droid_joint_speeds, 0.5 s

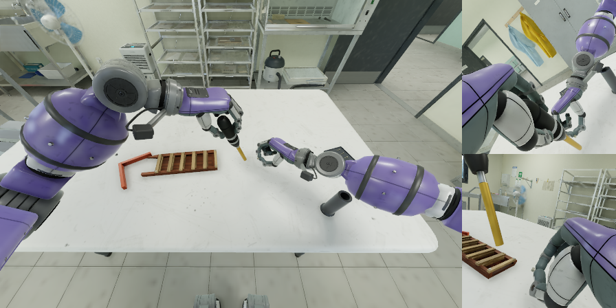R joints 71 59 -74 104 108 -5 -20, 511 -99 871, 14 61 -78, 81 38 45, 0, tips 18 38 106, 19 51 108, 7 44 70, -10 41 62. L joints 74 40 -39 122 80 -62 -12, 455 4 1053, 18 -37 -91, -25 88 -41, 22, tips 15 -24 124, 24 -62 125, 6 -61 126, -10 -43 56. Torso joints 429. Base. Head 0 50. Camera 164 0 1307, 64 0 -77, 0 -100 0

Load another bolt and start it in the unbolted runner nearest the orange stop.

[-0.89, -0.19, 0.87, 0.11, 0.28, 0.04, -0.21, 0.99, 0.000, 0.000, 0.000, 0.000, 0.000, 0.000, 0.000, 0.000, 0.000, 0.000, 0.000, 0.000, 0.00, 0.00, 0.00, 0.00, 0.00, 0.00, 0.00, 0.93, 0.000, 0.000, 0.000, 0.000, 0.000, 0.000, 0.000, 0.000, 0.000, 0.000, 0.000, 0.000, 0.000, 0.000, 0.000, 0.000, 0.00, 0.00]
